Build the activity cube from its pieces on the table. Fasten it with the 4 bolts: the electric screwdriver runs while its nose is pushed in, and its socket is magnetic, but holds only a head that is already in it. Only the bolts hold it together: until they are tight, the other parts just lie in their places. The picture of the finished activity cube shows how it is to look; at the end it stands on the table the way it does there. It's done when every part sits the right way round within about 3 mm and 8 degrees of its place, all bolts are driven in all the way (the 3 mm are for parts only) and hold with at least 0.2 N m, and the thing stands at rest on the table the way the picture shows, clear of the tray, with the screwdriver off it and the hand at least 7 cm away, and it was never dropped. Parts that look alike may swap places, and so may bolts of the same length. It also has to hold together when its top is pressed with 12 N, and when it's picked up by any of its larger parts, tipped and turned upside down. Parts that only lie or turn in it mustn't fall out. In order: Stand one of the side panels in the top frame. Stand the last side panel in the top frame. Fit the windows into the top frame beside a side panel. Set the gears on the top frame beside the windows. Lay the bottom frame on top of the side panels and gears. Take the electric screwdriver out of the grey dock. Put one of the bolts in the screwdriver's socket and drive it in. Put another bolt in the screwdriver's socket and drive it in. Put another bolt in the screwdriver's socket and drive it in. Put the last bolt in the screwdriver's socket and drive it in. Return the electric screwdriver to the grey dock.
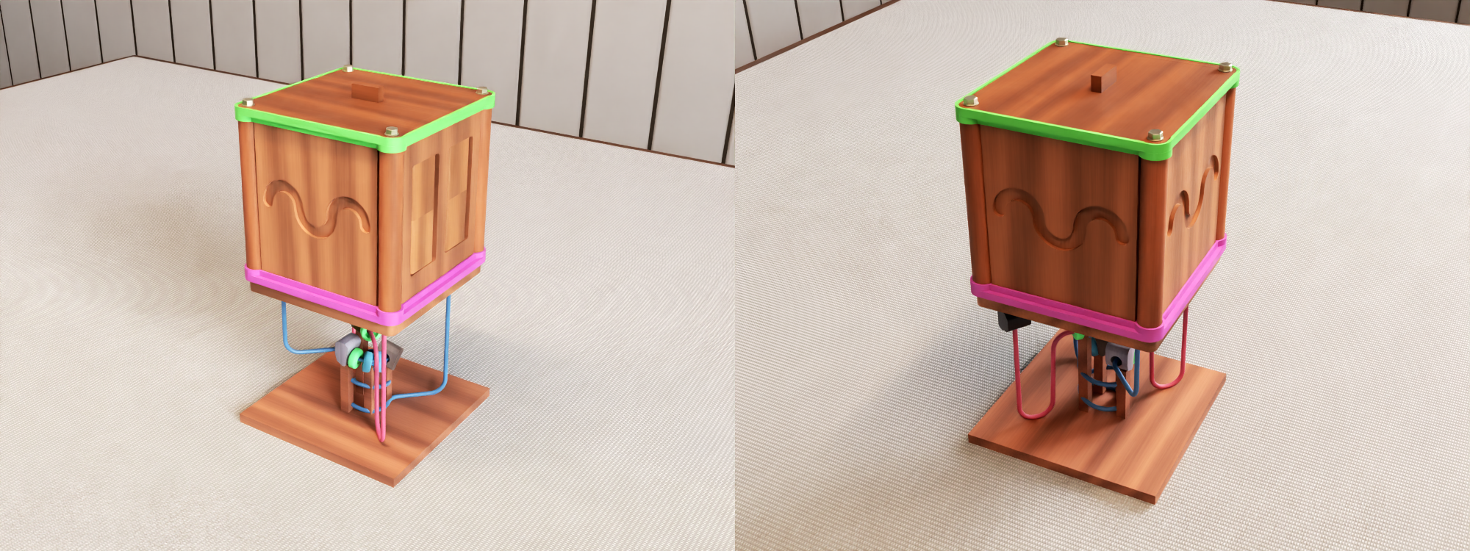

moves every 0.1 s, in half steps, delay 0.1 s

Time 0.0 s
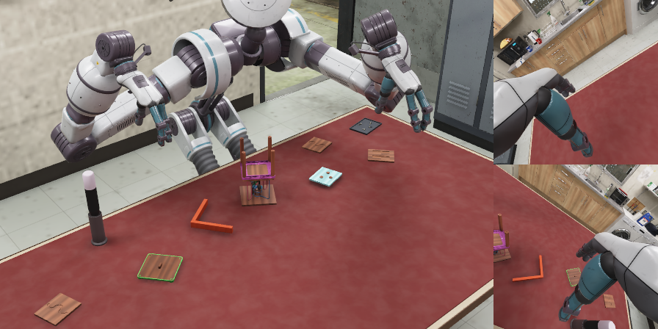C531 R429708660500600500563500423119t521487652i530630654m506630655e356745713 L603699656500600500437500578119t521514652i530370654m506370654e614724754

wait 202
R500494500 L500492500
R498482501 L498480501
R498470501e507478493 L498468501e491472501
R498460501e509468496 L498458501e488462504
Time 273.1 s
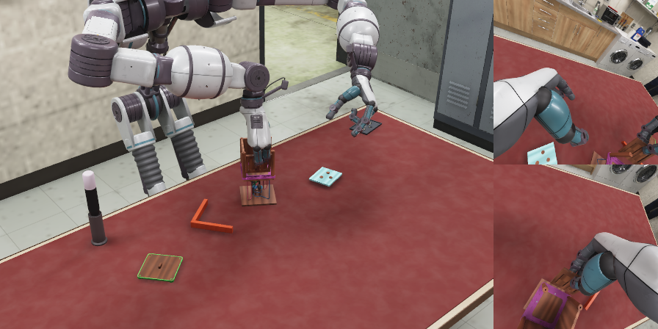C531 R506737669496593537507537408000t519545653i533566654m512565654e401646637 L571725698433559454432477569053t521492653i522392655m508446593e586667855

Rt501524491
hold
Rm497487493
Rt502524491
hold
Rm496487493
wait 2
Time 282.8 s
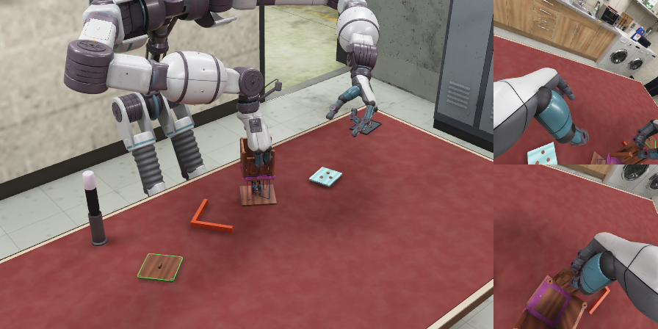C531 R506741672498592538519538410000t521545653i533567654m509564654e397650636 L571725698433559454432477569053t521492653i522392655m508446593e586667855

R498508504
R499508506
R501506504
R500504503
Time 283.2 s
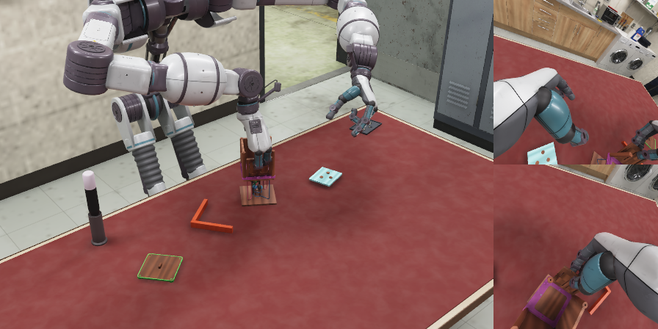C531 R506743673498592539521538410000t520545653i533567654m507564654e397651636 L571725698433559454432477569053t521492653i522392655m508446593e586667855

R498504501
R498504501
hold
R500502500
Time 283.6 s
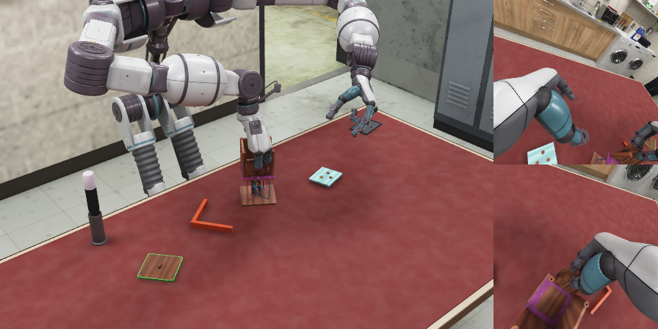C531 R506743674498592539521538410000t520545653i533567654m507564654e397651636 L571725698433559454432477569053t521492653i522392655m508446593e586667855

R501504502
R500504503
R500500500
hold
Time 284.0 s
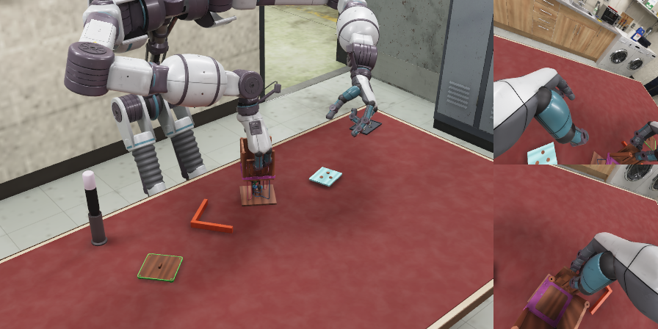C531 R506744674498592539521538410000t520545653i533567654m507564654e398652636 L571725698433559454432477569053t521492653i522392655m508446593e586667855

R500500500
hold
hold
hold
Ri498491496
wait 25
Rt500524490
hold
hold
hold
R500500497500504503500t500524491
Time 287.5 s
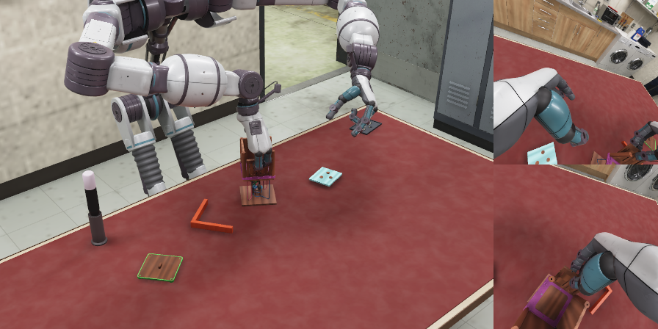C531 R506744674498592539521538410000t520545653i533567654m507564654e398652636 L571725698433559454432477569053t521492653i522392655m508446593e586667855

hold
R502502496500504503500
hold
R500500500496500501500
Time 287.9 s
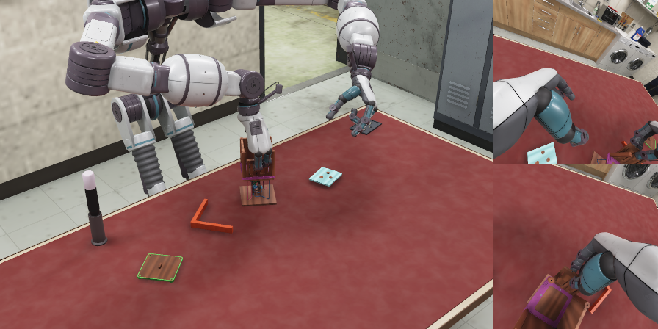C531 R506744673498592539518538409000t520545653i533567654m507564654e399651636 L571725698433559454432477569053t521492653i522392655m508446593e586667855

R499496506490500500500
R498494511483500497500
R499494516479500498500
R500496520477500499500
